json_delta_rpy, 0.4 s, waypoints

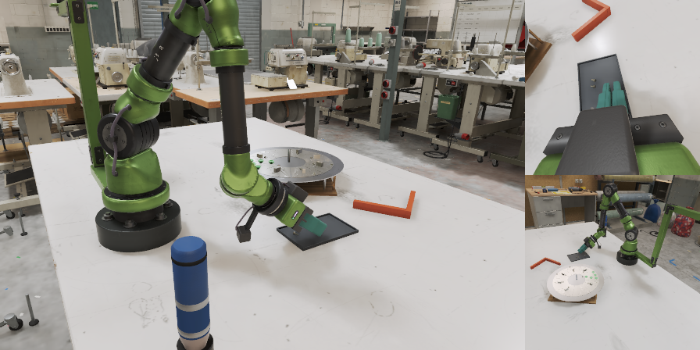R 295 -223 31, 78 -7 -62, -9 -100 0, 6. Camera -172 -743 401, 51 79 -35, 84 -54 1

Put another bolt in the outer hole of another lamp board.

{"arm": {"position": {"x": 23.6, "y": 14.7, "z": 24.1}, "rotation": {"roll": -4.3, "pitch": 4.5, "yaw": -1.4}, "grip": 0.00}}
